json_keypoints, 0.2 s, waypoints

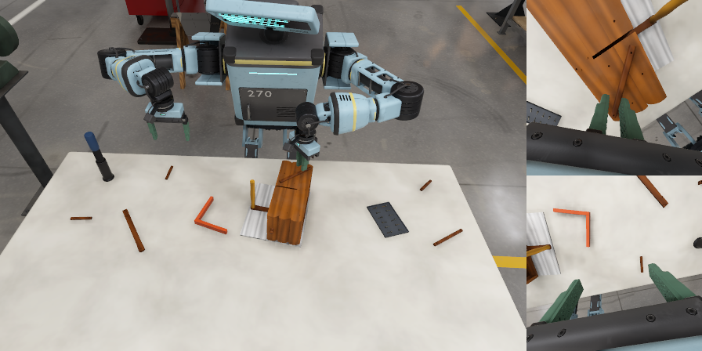R 377 -338 1069, 0 1 -100, -1 -100 -1, 102. L 389 114 967, 0 0 -100, -82 -57 0, 17. Base. Camera 1284 26 1823, -70 -4 -71, -5 100 0
{"right": {"points": [376.2, -338.5, 1188.9, 377.2, -276.9, 1069.2, 376.0, -398.9, 1068.6]}, "left": {"points": [388.6, 113.6, 1086.9, 373.8, 103.2, 966.8, 404.2, 124.3, 966.9]}, "base": [0.0, 0.0, 0.000]}

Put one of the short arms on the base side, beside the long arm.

{"right": {"points": [338.0, -370.5, 1118.9, 338.3, -321.7, 999.1, 338.2, -418.3, 998.6]}, "left": {"points": [394.1, 194.4, 1126.9, 379.5, 183.6, 1006.8, 409.8, 204.8, 1006.9]}, "base": [-0.3, -0.3, 0.000]}
